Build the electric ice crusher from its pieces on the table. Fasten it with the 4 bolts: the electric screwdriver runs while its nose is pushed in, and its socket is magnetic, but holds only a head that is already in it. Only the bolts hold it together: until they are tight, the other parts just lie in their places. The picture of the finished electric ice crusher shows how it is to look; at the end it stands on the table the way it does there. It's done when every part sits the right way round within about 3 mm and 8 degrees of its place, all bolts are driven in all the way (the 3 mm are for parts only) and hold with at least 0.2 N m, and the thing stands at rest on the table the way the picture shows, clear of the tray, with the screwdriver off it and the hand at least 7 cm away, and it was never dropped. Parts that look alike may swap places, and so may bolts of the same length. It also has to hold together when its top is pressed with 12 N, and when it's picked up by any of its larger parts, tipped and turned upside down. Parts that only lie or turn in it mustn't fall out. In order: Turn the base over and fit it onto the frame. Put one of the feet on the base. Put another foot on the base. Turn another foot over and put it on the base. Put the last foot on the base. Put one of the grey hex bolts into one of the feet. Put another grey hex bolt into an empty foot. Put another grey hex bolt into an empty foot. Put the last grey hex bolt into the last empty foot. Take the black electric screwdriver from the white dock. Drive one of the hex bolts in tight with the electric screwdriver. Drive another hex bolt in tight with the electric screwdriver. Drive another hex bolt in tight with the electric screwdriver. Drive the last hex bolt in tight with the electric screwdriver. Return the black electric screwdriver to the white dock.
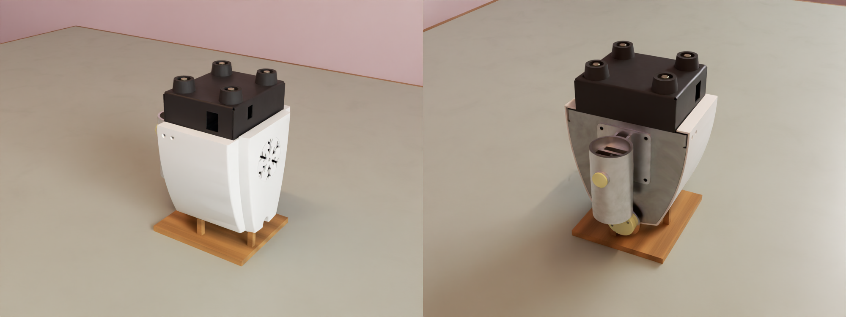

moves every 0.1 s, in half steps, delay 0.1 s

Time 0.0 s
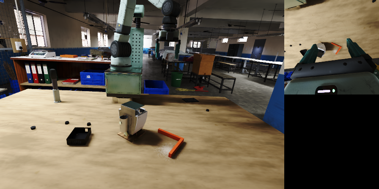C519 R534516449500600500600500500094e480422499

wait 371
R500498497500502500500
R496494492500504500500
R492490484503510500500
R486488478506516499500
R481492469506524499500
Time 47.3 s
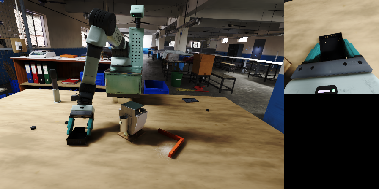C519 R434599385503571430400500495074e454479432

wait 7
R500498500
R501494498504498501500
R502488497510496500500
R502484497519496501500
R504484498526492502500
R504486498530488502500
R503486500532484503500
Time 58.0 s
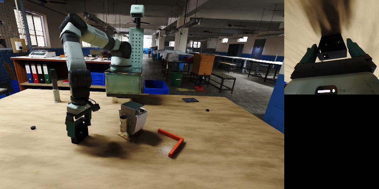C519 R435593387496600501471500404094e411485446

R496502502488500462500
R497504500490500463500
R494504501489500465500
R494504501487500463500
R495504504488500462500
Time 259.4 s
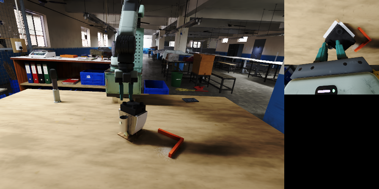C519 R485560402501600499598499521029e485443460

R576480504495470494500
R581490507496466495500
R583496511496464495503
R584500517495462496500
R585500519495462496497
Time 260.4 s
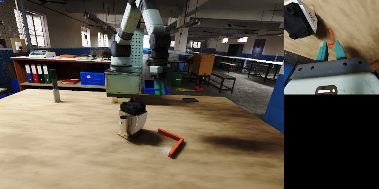C519 R529555410510599496564497576022e496442466

R575508537498462496500
R578510546498462496500e529508511
R578510549498464496496
R578510552496462495500
R574508551496462495500
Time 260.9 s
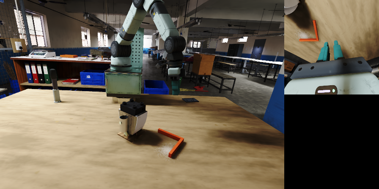C519 R549558422515599498535497594018e503444468

R576512555498462496500
R577516558498464496497
R573518560499464494500
R572516564499462494500
R565514567499462494500
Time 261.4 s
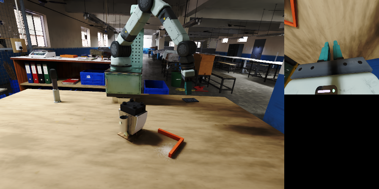C519 R569562437519598502501498600015e510448470

R564514571499462494500
R562516572499464494500
R558516574499464494503
R556516580501464496500
R557516585501462496500
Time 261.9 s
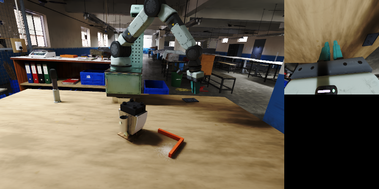C519 R585566456522597508468499595018e518453473

R557520588502462494495
R556524593500462493500
R551524594500464493500
R543524600502464494500
R536528600504466495500e536528526
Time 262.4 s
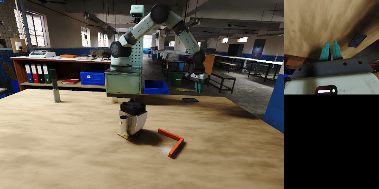C519 R599571480522596516438501578013e528460477

R530528598502466494500
R528530602503466492500
R526534600505468494500
R524540599505470496500
R522546600505472496500
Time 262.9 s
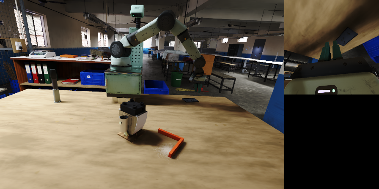C519 R607580506521594526417503556013e537469484

R517548589506478499500
R514548579506480499500
R511546563504486501500
R509540549504492501500
R505530531503496500500
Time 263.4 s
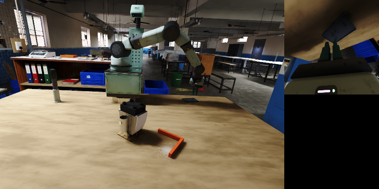C519 R611591525516593533409501541013e544480489

R502520514
R499510504500500500500
hold
hold
hold
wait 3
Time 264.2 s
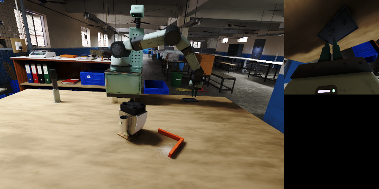C519 R611596530515593534408500539013e546485491

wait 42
R500500500500498500503
R500506500
R502512501502498501497
R502520501502496501500
R500524500
R500524500500498500500
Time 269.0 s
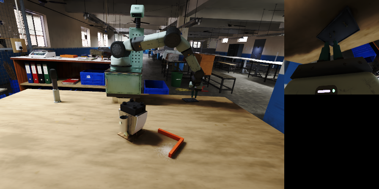C519 R611599530514593535407500537010e547489491

R500522503499498502500
R500516503
R500510500
hold
hold
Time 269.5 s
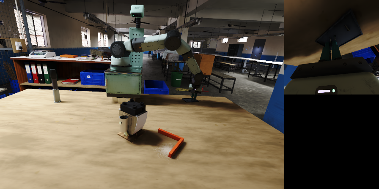C519 R611603530513593535407499536010e548492491

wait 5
R500502500
hold
R500502500
R500502500
hold
hold
R500502500500500500497
hold
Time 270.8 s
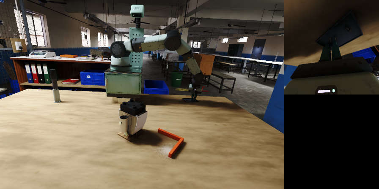C519 R611603530513593535407499536009e548492491

hold
R499502502500500500497
hold
hold
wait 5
R500502500e497512480
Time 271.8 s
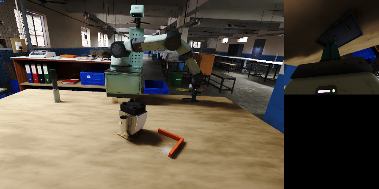C519 R611603530513593535407500536006e548492491

hold
hold
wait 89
R500496500
R498490499
R501474496500500497500
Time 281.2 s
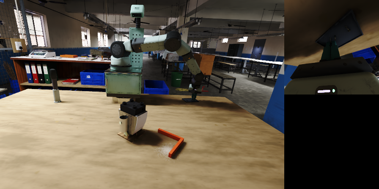C519 R611603530513593535407499536006e547492489

R501458491498500496500
R500440476497502493500
R499432457494504491500
R497426439492508487500
R495426432491512486500
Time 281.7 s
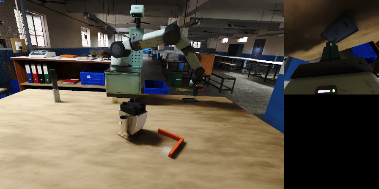C519 R611589524519593531408506538006e542478485

R492432415489516485500
R491438407488516482500
R487444399487518481500
R484450402488520482500
R478452400490522480500
